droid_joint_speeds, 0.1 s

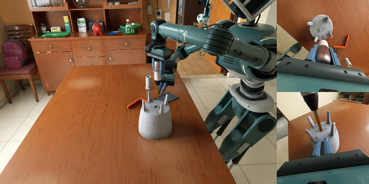R joints 49 39 -70 113 -123 30 1, 456 32 176, 36 83 -42, 92 -40 0, 9. L joints 115 24 -103 87 -67 89 99, 477 83 323, -1 0 -100, 61 -79 -1, 36. Torso joints 396. Base. Camera 595 1004 716, -2 -88 -48, -100 3 -3

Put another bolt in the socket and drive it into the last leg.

[-0.12, 0.07, 0.29, 0.53, -0.91, 1.15, 1.29, 0.92, 0.08, 0.01, -0.10, 0.02, 0.07, -0.06, -1.14, 1.00, -0.002, 0.000, 0.000, 0.00]
